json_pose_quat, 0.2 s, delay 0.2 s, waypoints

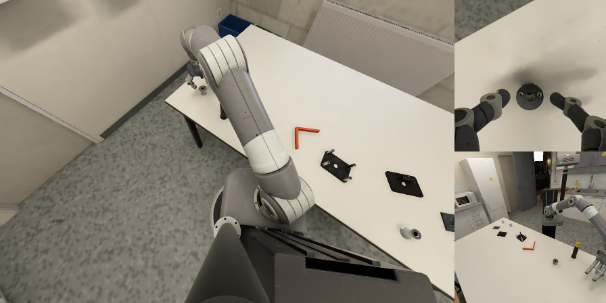R 689 402 75, 17 5 -98, 49 -87 4, 61, tips 0 -43 176, 30 125 157, 0 41 178, -30 123 159. Base. Head 7 68. Camera -4 164 764, 37 4 -93, 12 -99 0
{"arm": {"position": [0.689, 0.402, 0.075], "rotation": [0.004, -0.963, -0.254, -0.091], "gripper": 0.061, "thumb": [0.000, -0.043, 0.176], "index": [0.030, 0.125, 0.157], "middle": [0.000, 0.041, 0.178], "ring": [-0.030, 0.123, 0.159]}, "base": [0.000, 0.000, 0.000], "head": [0.118, 1.188]}

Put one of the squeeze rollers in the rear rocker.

{"arm": {"position": [0.684, 0.402, 0.061], "gripper": 0.062, "thumb": [0.000, -0.044, 0.176], "middle": [0.000, 0.042, 0.178], "ring": [-0.030, 0.125, 0.157]}, "base": [0.000, 0.000, -0.001]}
